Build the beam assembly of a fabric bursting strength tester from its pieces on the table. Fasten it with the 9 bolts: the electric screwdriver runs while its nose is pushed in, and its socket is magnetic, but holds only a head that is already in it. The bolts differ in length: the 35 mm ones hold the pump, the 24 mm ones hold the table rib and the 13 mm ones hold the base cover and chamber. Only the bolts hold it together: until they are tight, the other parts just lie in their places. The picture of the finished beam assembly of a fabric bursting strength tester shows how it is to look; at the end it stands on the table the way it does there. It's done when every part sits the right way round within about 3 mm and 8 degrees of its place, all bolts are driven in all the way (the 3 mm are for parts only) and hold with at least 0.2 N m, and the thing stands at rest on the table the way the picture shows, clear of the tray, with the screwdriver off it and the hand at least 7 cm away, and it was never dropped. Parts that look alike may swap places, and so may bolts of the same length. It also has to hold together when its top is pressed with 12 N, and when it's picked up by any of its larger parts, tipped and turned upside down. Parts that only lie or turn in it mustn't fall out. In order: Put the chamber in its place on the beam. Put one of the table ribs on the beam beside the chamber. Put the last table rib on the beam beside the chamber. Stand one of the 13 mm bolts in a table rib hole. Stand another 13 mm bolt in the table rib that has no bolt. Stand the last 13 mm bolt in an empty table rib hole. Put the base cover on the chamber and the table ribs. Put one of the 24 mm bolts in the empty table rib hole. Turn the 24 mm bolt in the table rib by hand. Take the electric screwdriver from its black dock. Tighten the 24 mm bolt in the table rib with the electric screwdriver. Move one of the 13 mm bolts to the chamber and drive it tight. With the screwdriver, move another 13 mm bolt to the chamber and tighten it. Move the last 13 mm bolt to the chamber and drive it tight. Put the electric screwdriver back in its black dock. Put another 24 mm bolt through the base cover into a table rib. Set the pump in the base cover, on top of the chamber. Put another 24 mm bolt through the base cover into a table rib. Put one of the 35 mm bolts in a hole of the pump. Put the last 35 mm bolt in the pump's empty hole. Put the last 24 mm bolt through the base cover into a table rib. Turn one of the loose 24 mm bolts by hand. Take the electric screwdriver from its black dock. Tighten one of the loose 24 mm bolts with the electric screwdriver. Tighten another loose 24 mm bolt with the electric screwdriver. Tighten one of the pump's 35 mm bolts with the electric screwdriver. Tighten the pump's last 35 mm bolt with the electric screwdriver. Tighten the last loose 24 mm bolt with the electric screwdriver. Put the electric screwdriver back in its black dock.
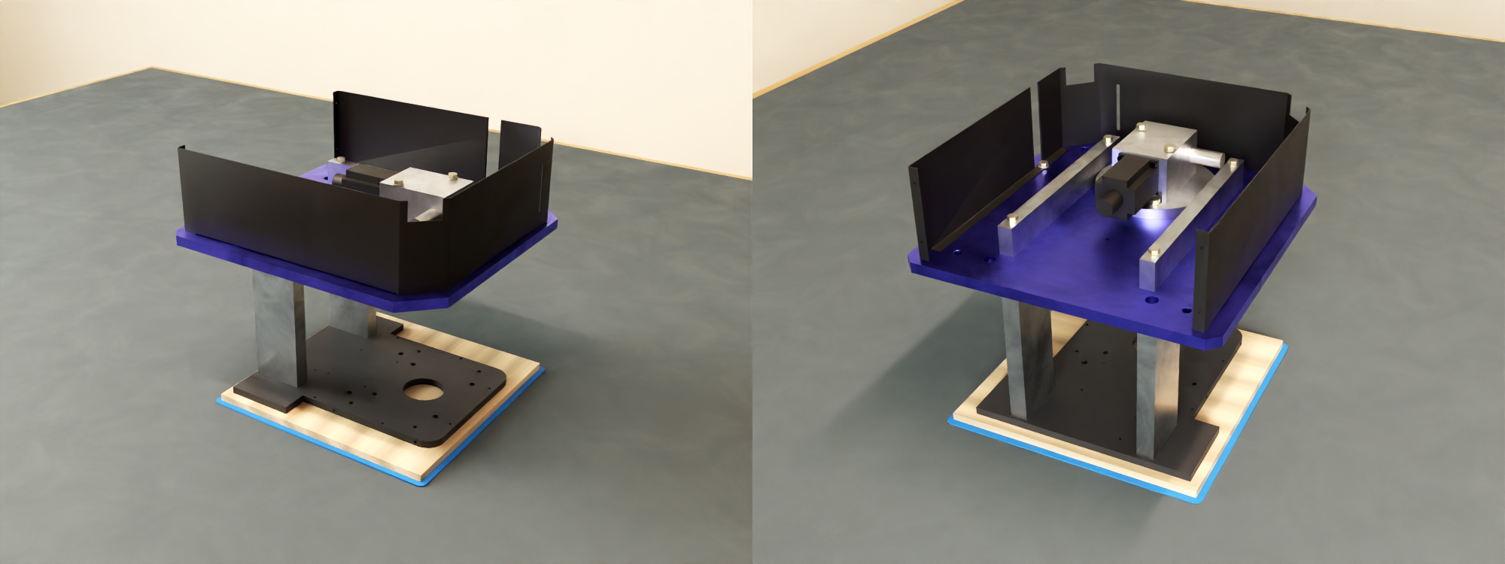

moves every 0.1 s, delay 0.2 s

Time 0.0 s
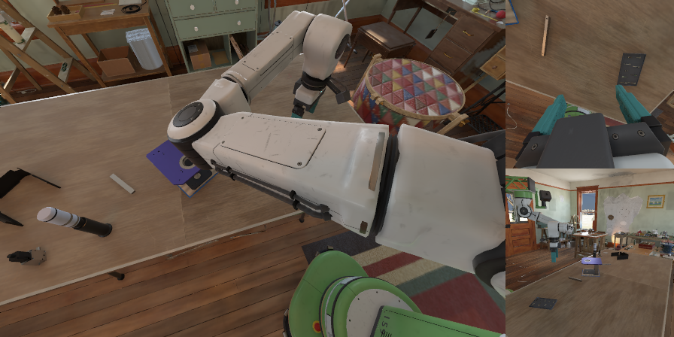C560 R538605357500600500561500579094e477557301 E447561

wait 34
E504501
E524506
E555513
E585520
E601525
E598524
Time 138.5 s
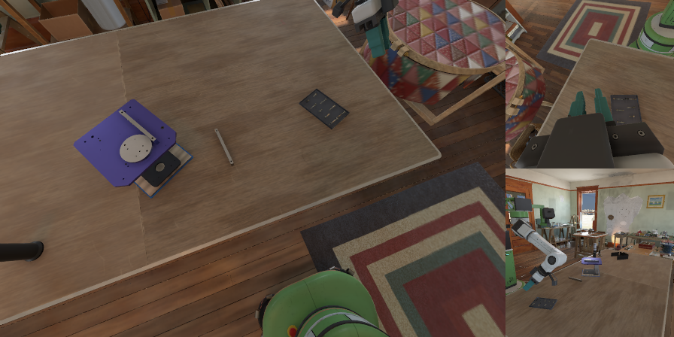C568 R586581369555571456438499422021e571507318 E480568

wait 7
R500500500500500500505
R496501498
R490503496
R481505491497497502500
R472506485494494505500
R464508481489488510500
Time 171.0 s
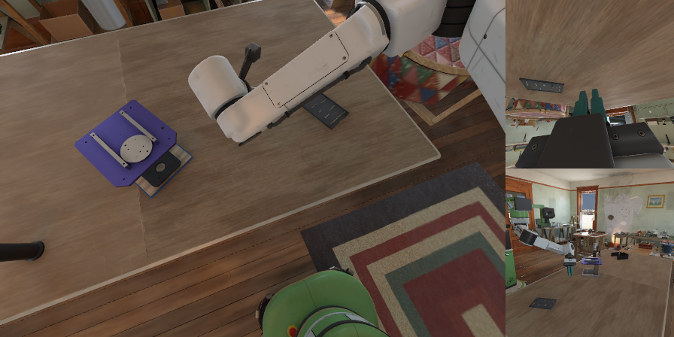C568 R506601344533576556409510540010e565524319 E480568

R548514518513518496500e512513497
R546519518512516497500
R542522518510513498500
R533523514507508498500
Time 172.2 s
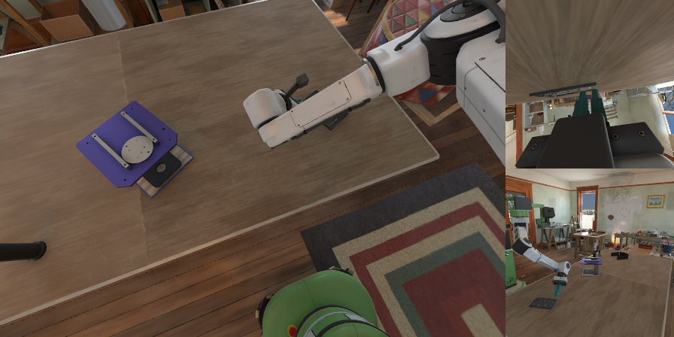C568 R539620358560558555432500573010e574538316 E480568

hold
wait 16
R502500501
R505500505
R511500510
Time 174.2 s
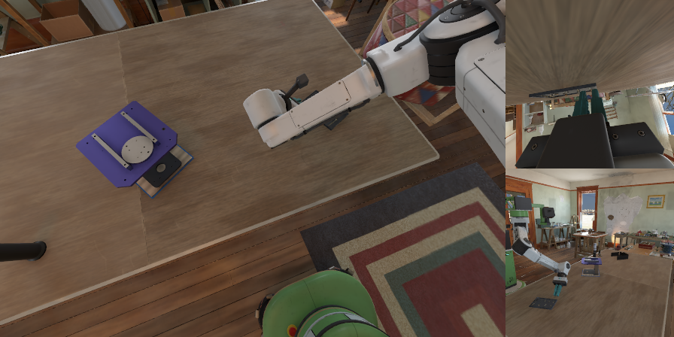C568 R539620358560558555432500573010e574538316 E480568

R517500515e508493500
R519500516
R514500513
R509499508
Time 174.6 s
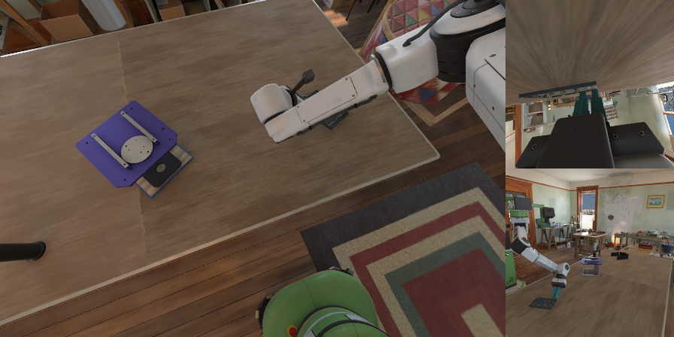C568 R545620364560558555432500573010e577535316 E480568

R504500503
hold
R500500500
hold
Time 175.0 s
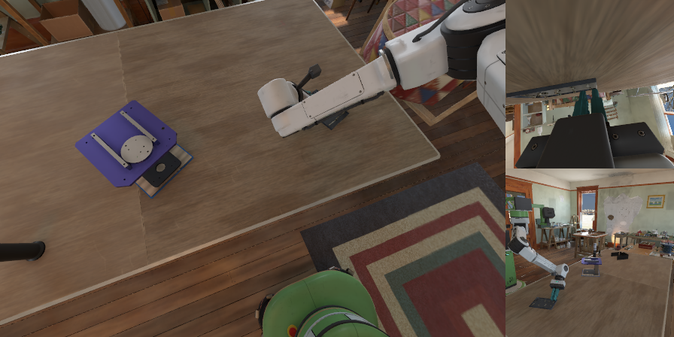C568 R548620366560558555432500573010e578534315 E480568

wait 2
R500501499
R500503499
R500504500
R500503501
R500503500
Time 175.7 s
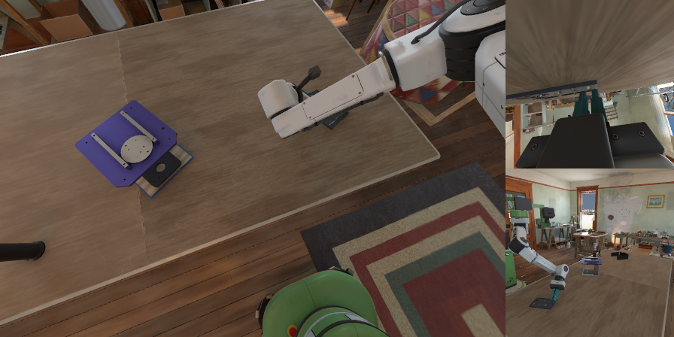C568 R548621366560558555432500573010e578535315 E480568

R500504500
R500500500
hold
hold
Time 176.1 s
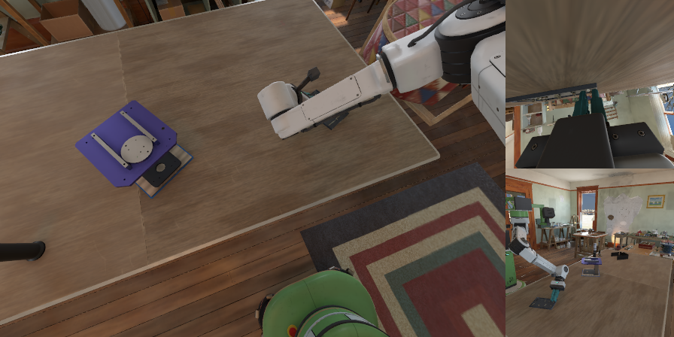C568 R548621366560558556432500573010e578536315 E480568

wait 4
R500499499
hold
R501499499
R501500499
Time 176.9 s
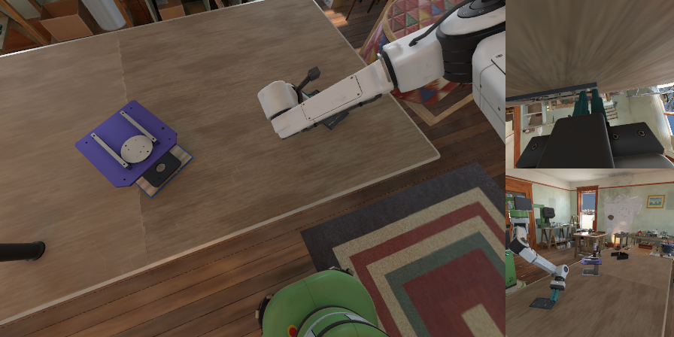C568 R548621366560558555432500573010e578535315 E480568

R502500498
R502500497
R501500497
R500501499
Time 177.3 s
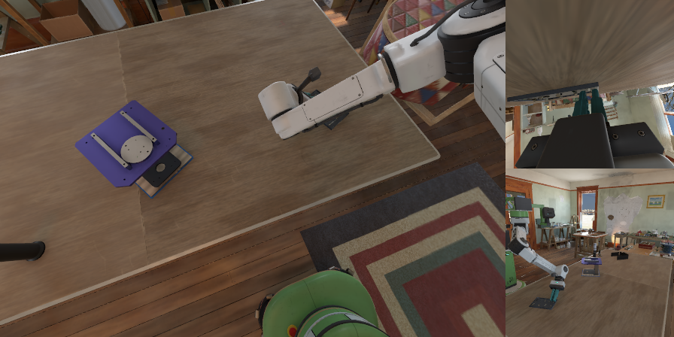C568 R548621365560558556432500573010e579535315 E480568

R500502500
R500503500500500500490
hold
hold
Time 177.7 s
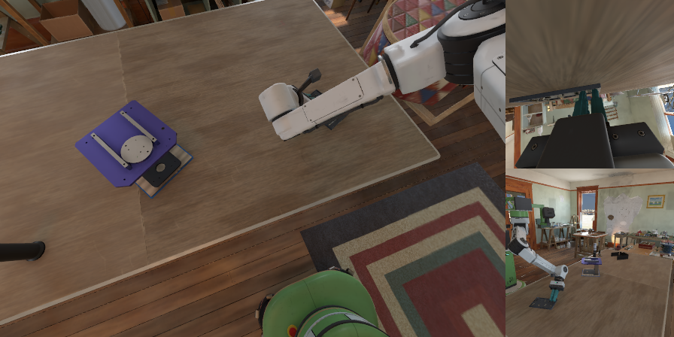C568 R548622365560558556432500573010e579536315 E480568

R500500500
hold
hold
hold
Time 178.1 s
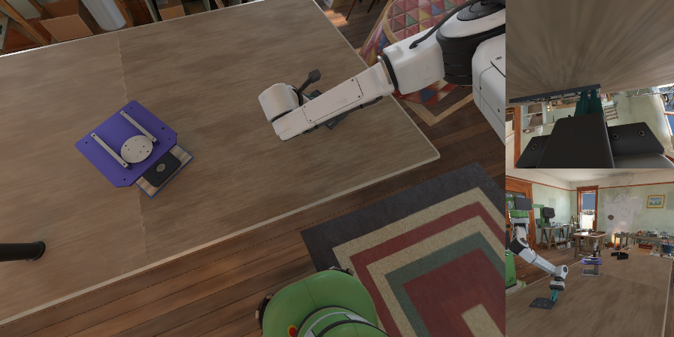C568 R548622365560558556432500573006e579536315 E480568

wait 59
R500498500
R500493500
R493486497
R482481492499500501500
R470480488497500502500
R462480487495501505500
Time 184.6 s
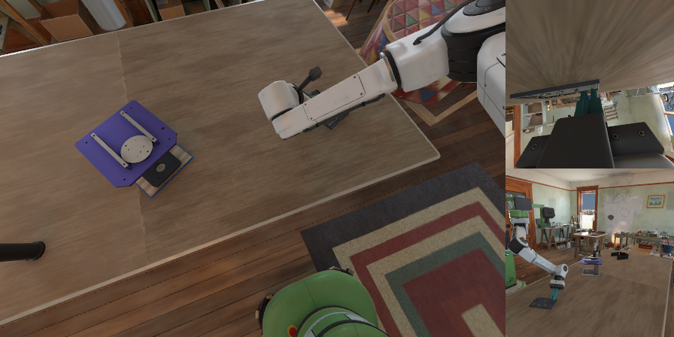C568 R546618364559558555432500573006e578534315 E480568

R456482485493502508500e482493505
R453484482491502510500
R452484481490502510500
R454485480489503510500
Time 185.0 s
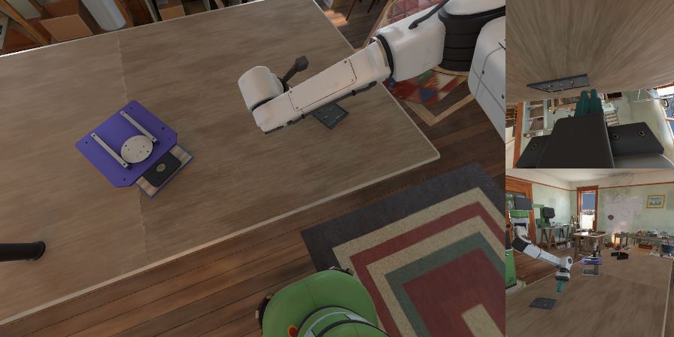C568 R527610357553570548433500574006e571531317 E480568

R455486481489503511500e480489505
R456488482489502511500e478482505
R455489483489502511500
R454489483488503511500e478498502
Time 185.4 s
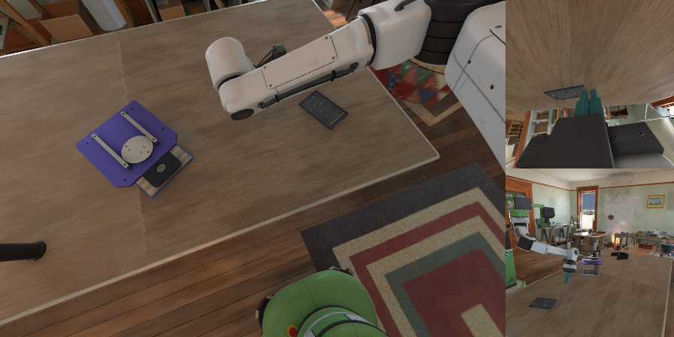C568 R509604350544582536435502576006e563527319 E480568

R453490482488503510500
R453487484489503510500
R453487484489503511500
R453489482489503511500e476502499
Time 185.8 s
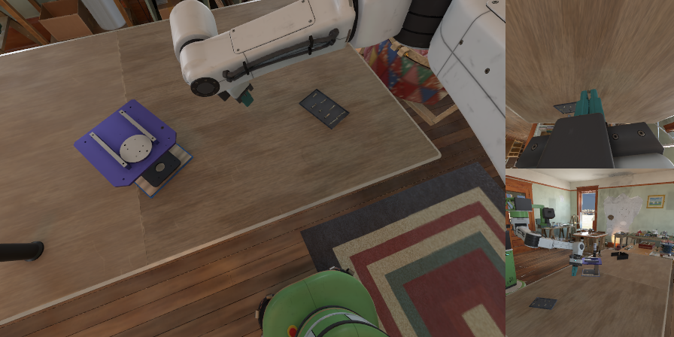C568 R487597341530594517438506579006e553527320 E480568

R453489481489503510500
R452489483489503510500
R452490484488502510500e472504495
R454489484488502510500
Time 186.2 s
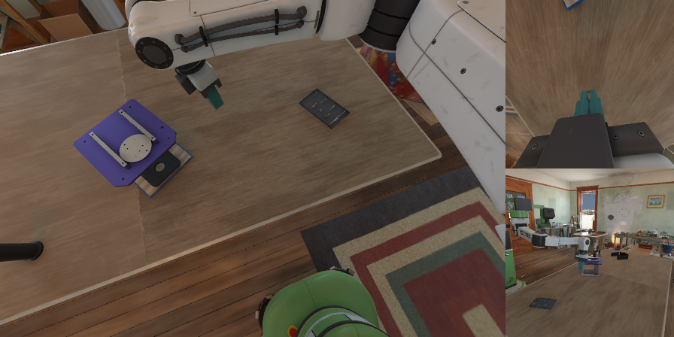C568 R469593335518598502441509580006e541528319 E480568

R455488483489503510500
R455488482489503510500e473503493
R454488481488503510500
R454488481488503510500
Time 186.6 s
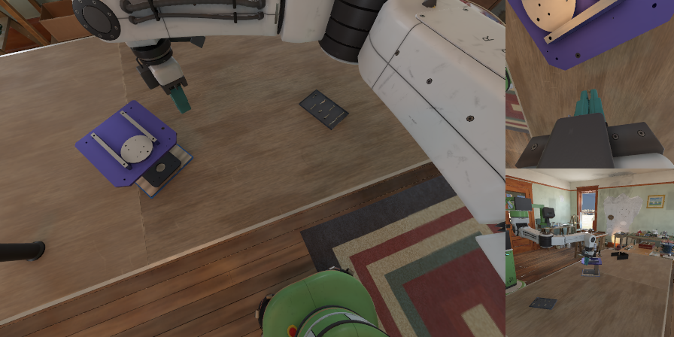C568 R446589327501598482442515580006e529530316 E480568

R454490481488503510500
R453490482488503509500
R453492483489503508500
R453494482491502508500
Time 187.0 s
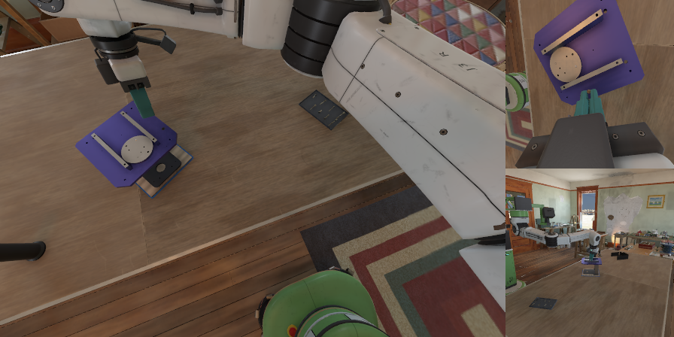C568 R426584319487593465443522579006e515533311 E480568

R458497482494502506500
R464501484496501503500
R474505489
R487508495
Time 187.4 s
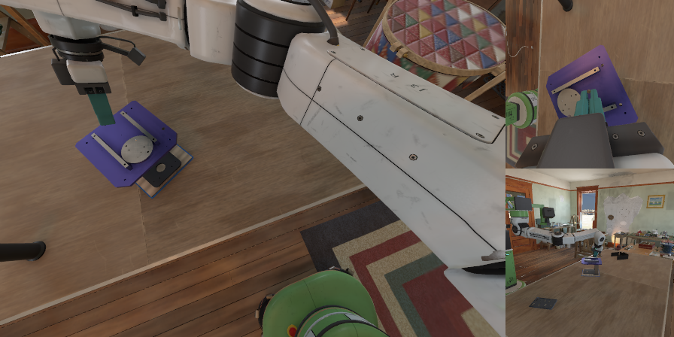C568 R410583312479587456443526578006e498532301 E480568

R496507500
R499506500
R500504499
hold
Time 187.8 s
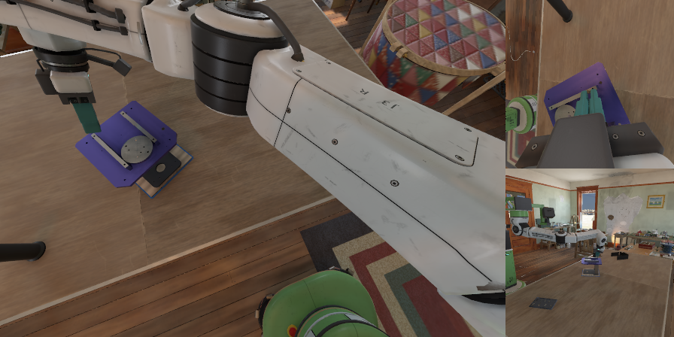C568 R405586310479587455443526578006e493532297 E480568

hold
hold
hold
hold
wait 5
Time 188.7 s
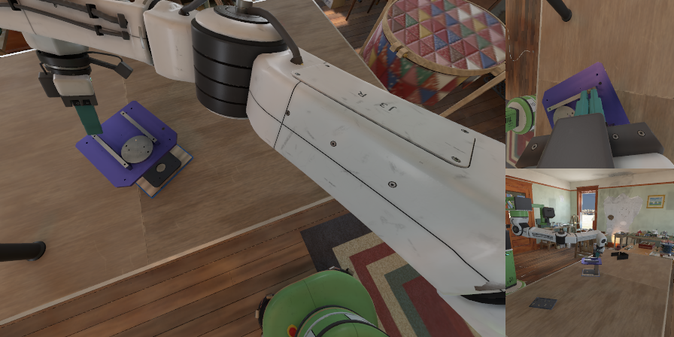C568 R405587310479587455443526578006e494533297 E480568

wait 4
R500501500
R500502500
R500502500
R500502500
R500503499
R499503499
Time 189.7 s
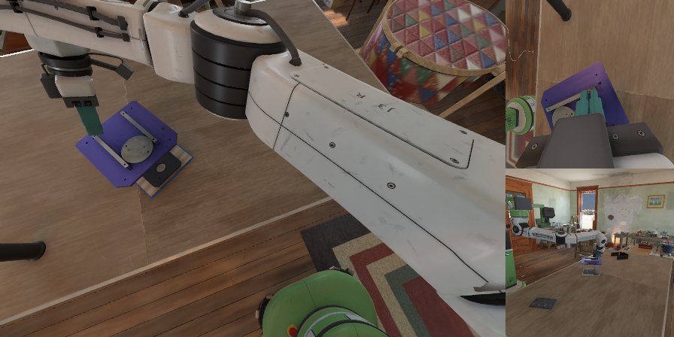C568 R405588310479587455443526578006e493533297 E480568

R499503500
R500504500
R501504500
R500503500
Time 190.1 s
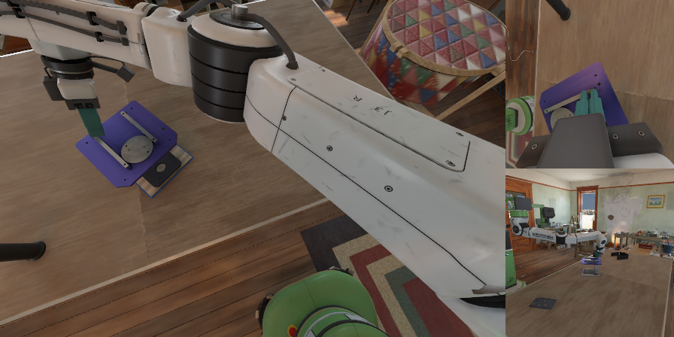C568 R404590310479587455443526578006e493534296 E480568

R500501500
R500500500
hold
hold
hold
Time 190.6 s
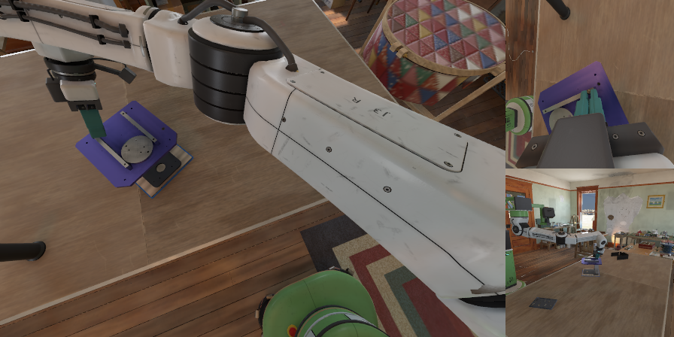C568 R405590310479587455443526578006e493534296 E480568

hold
hold
R500500500500500500514
R500500500500500501506
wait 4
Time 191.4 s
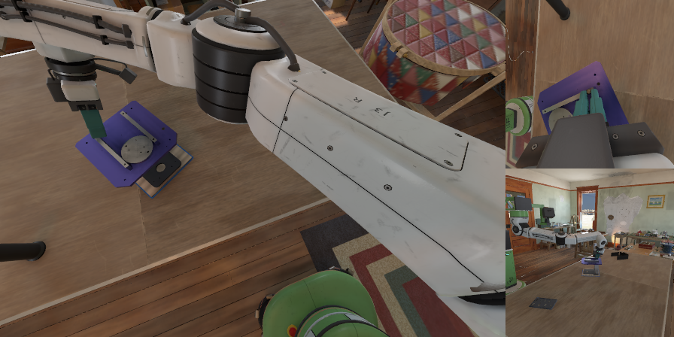C568 R405590310478587455443526578012e493535297 E480568

hold
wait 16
R500498500
R500493500
R505488502500500499500
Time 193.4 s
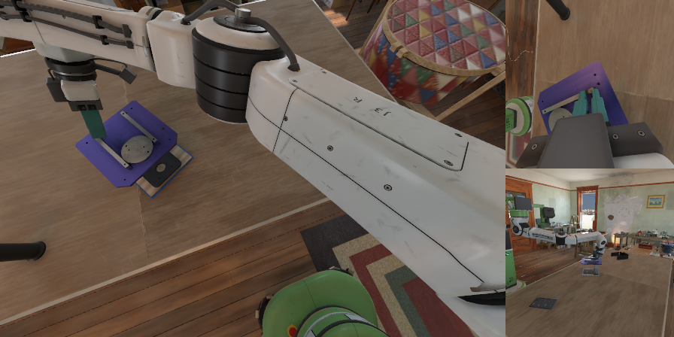C568 R405590310478587455443526578012e493534297 E480568

R518484505501500499500
R531485509503500498500
R543492512505499496500
R549498513508498493500e544502525
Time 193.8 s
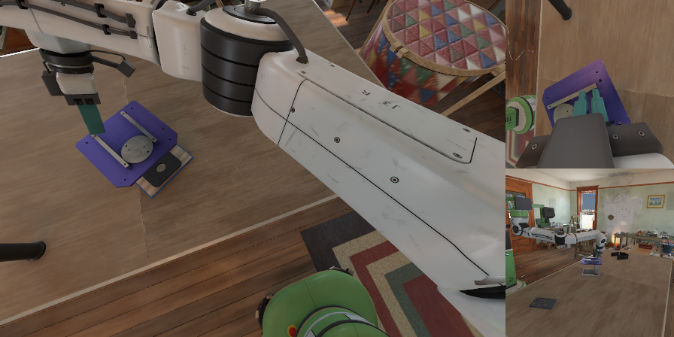C568 R409585312479588457443525578012e503535303 E480568

R552502515510498491500
R552505516511498490500
R550508516511498490500e534498513
R550510515511497489500
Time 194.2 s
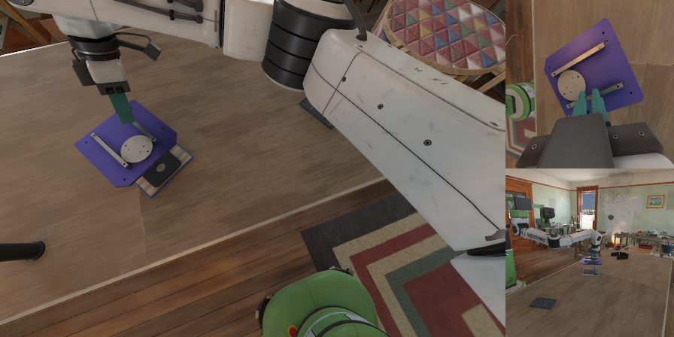C568 R430584318489594468443521580012e521535313 E480568

R551510515511497489500
R552511515511498490500e534498509
R553511515511498490500
R553511515511497489500e533491507
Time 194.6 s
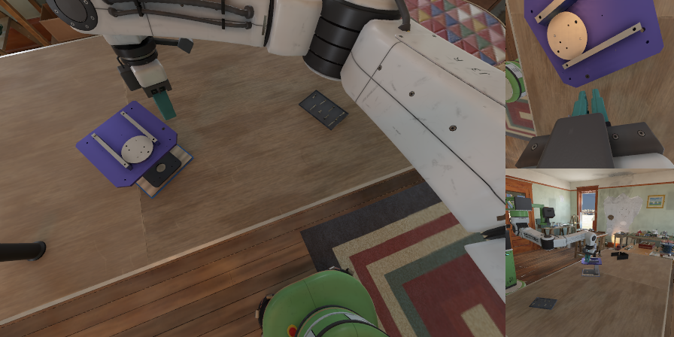C568 R452589324504599484443516581012e536535317 E480568

R552510515511497489500e531480506
R551508516511498489500
R550507516511498489500e527487502
R549509516511498489500e524479502
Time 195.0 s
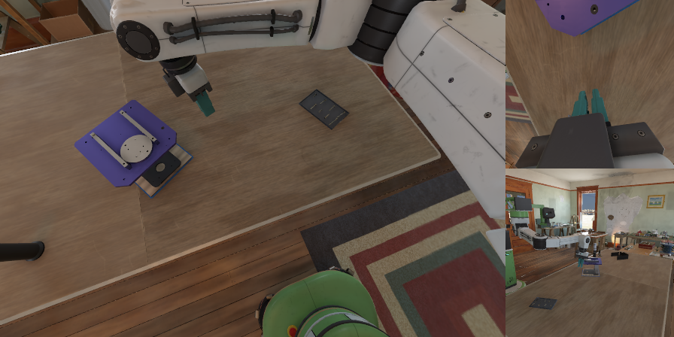C568 R474594331520598501442511581012e550530319 E480568

R550507515511498489500e523476502
R551508513511498489500
R550509512511498489500
R549508514511498489500e522493498
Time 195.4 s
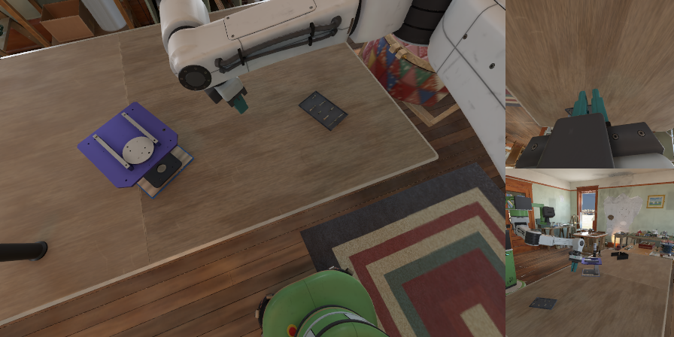C568 R496597337535592518441507581012e560522320 E480568

R549510517510497489500
R550509518510498489500
R551509516511498489500e520497496
R551513512511498489500
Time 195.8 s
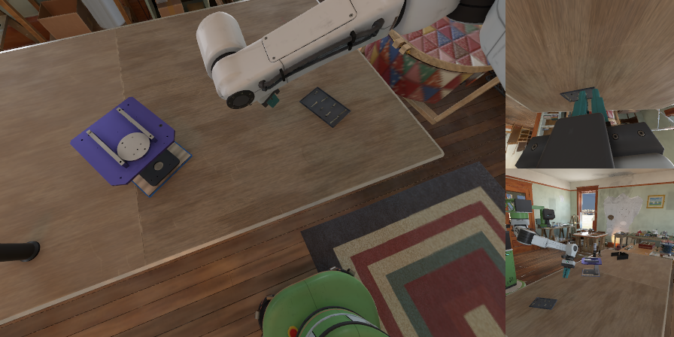C568 R520598345549580535439503579012e570517319 E480568

R550513512510498489500
R548513513510498490500
R546517513508499491500
R541518511506499493500
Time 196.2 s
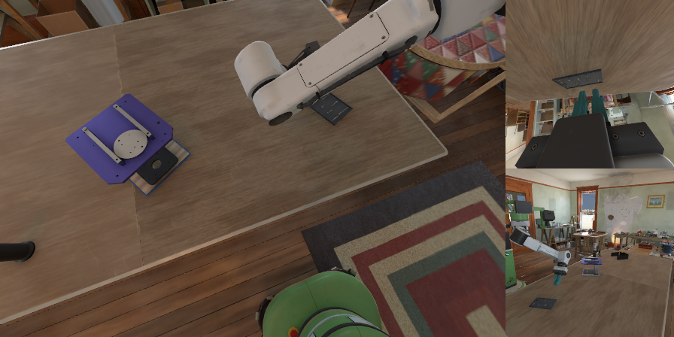C568 R539601350558567546437501578012e578516317 E480568

R533520509504499496500
R523519506
R512515503
R503510500
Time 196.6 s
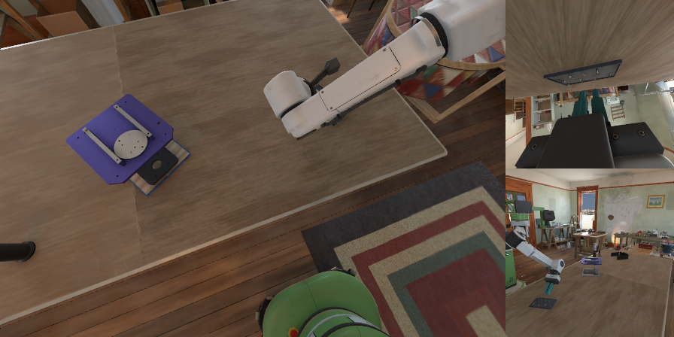C568 R555609354563558552436500577012e584521315 E480568

R500507500
R500504501
R500502500
hold
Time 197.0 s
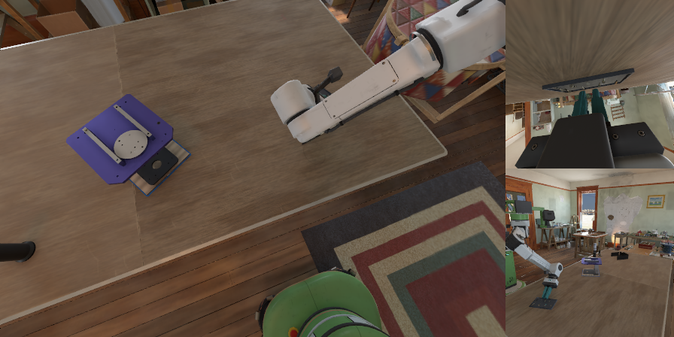C568 R557613355563558552436500577012e584523315 E480568

hold
hold
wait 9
R500502500
R501504501
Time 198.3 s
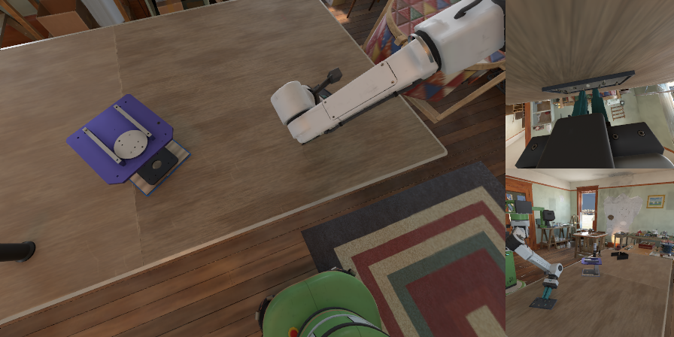C568 R557614355563558552436500577012e584523315 E480568

R501504501
R501504500
R501504500
R501504500
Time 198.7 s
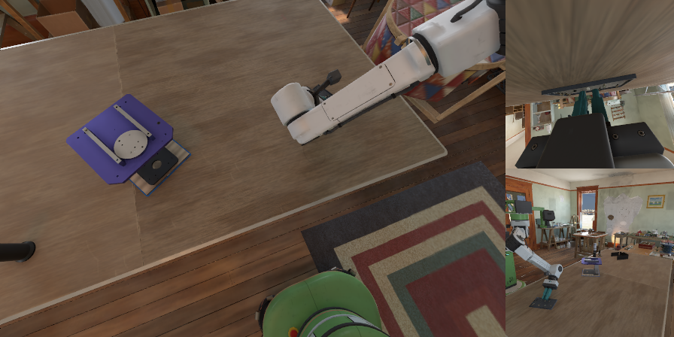C568 R557615355563558552436500577012e584525315 E480568

R501504500
R500504500
R500500499
hold
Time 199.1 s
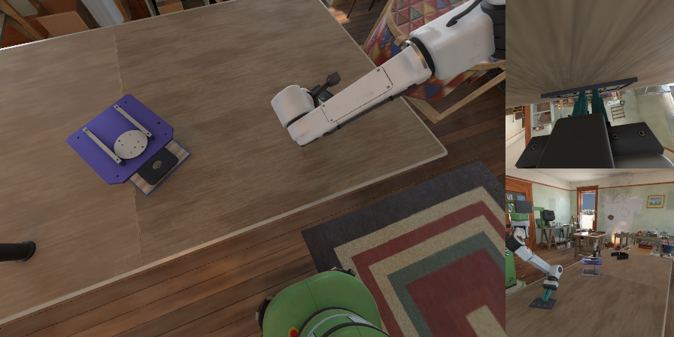C568 R558616356563557552436500577012e583526315 E480568

hold
hold
hold
hold
R500500500500500500488
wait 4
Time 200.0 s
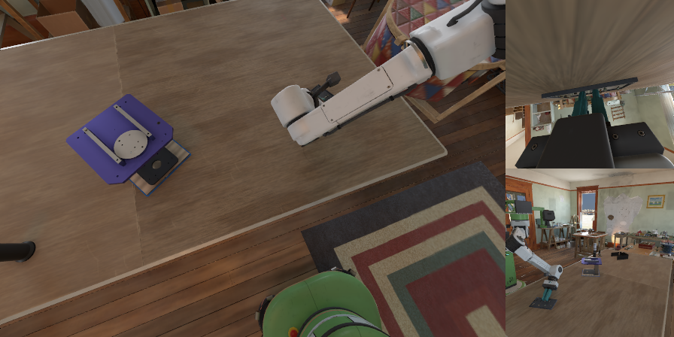C568 R558616355563558552436500577011e584525315 E480568

hold
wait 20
R500499500
R500495500
R500490499
